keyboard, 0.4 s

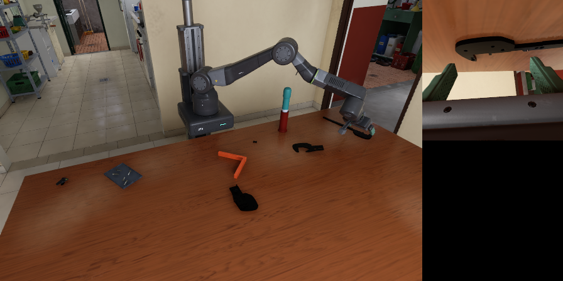R 708 661 1074, 58 70 41, -56 -1 83, 100. Base. Camera 703, -2 55 84, 100 4 0

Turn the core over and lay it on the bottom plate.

> d8 f3 w9 l1 z2
